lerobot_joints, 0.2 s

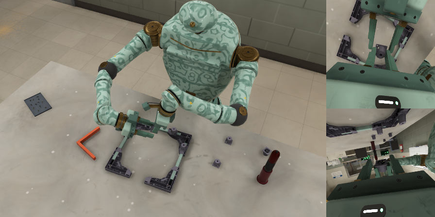R joints 91 25 -73 65 -65 90 72, 588 -17 154, -32 88 -34, -94 -34 0, 50. L joints 95 14 -58 86 119 -121 37, 583 0 177, 10 -33 -94, -94 -33 1, 26. Torso joints 177. Base. Camera 1241 361 1134, -60 -30 -74, -44 90 0
{"right_j1.pos": 90.8, "right_j2.pos": 25.4, "right_j3.pos": -73.1, "right_j4.pos": 64.6, "right_j5.pos": -65.1, "right_j6.pos": 89.7, "right_j7.pos": 72.1, "right_grip.pos": 46, "left_j1.pos": 94.7, "left_j2.pos": 13.7, "left_j3.pos": -57.7, "left_j4.pos": 86.3, "left_j5.pos": 118.9, "left_j6.pos": -121.3, "left_j7.pos": 37.3, "left_grip.pos": 23, "t1.pos": 176.9, "forward.pos": 0.0, "left.pos": 0.0, "turn_left.pos": 0.0}

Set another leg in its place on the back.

{"right_j1.pos": 92.3, "right_j2.pos": 27.6, "right_j3.pos": -73.6, "right_j4.pos": 64.7, "right_j5.pos": -65.9, "right_j6.pos": 92.6, "right_j7.pos": 70.0, "right_grip.pos": 46, "left_j1.pos": 95.6, "left_j2.pos": 14.0, "left_j3.pos": -57.8, "left_j4.pos": 86.4, "left_j5.pos": 120.1, "left_j6.pos": -121.7, "left_j7.pos": 37.8, "left_grip.pos": 14, "t1.pos": 177.0, "forward.pos": 0.0, "left.pos": 0.0, "turn_left.pos": 0.0}
